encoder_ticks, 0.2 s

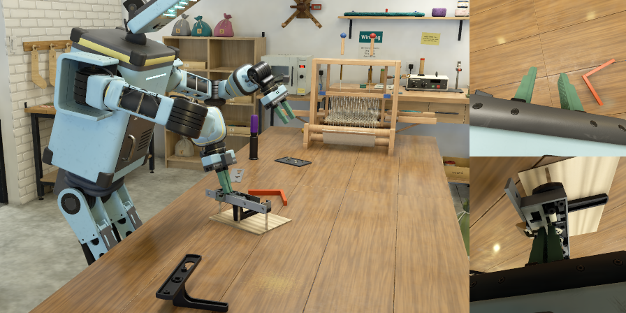R joints 99 18 -107 115 -125 90 -51, 406 -69 108, 34 -17 -93, 46 89 0, 3. L joints 66 59 -36 116 -127 86 10, 540 351 278, 57 0 -82, -41 -87 -29, 35. Torso joints 468. Base. Camera 823 -1683 637, -23 94 -24, 97 24 1
3169,2257,830,3353,627,3070,1471,3,2793,2719,1640,3363,606,3025,2165,35,468,0,0,2048

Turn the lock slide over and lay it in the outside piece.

3168,2256,829,3352,625,3071,1472,0,2793,2719,1640,3363,606,3025,2165,35,468,0,0,2048
